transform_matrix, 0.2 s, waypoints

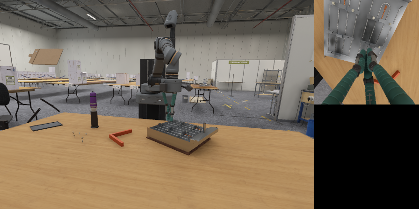R 564 236 874, -1 1 -100, 87 49 -1, 6. Base. Camera 1297 303 1086, -97 -18 -19, -19 98 2
matrix: -0.485 0.874 -0.009 0.564 0.874 0.485 0.006 0.236 0.010 -0.005 -1.000 0.874; gripper: 0.006
base: 0.000 0.000 0.000

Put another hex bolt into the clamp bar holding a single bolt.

matrix: -0.486 0.874 -0.003 0.561 0.874 0.486 0.011 0.248 0.011 0.003 -1.000 0.866; gripper: 0.000
